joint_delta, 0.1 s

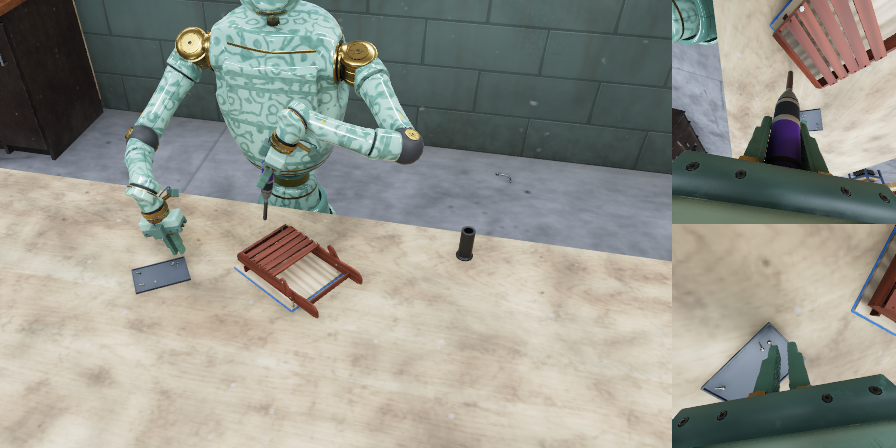R joints 49 26 -41 81 96 -114 65, 527 -170 61, -3 27 -96, -10 96 27, 11. L joints 75 38 -63 123 113 -98 24, 406 53 247, 4 -46 -89, 100 8 1, 32. Torso joints 314. Base. Camera 1659 533 1214, -74 -17 -65, -22 98 0

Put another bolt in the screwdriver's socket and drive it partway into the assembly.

R527467456465437478339500 L534550476541550461529469 B500500500
